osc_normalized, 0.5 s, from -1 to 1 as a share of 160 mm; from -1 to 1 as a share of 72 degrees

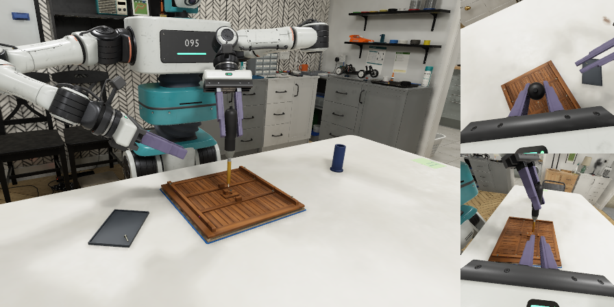R 426 -162 188, 3 87 -50, 100 -4 0, 14. L 425 -13 218, 46 -16 -87, -32 -95 0, 34. Base. Camera 1107 -431 457, -80 49 -35, 51 86 3

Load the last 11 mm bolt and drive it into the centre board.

[-0.002, -0.006, 0.001, 0.000, 0.000, 0.000, 0.78, -0.015, 0.020, -0.127, 0.002, 0.000, -0.012, 0.99, 0.000, 0.000, 0.000]
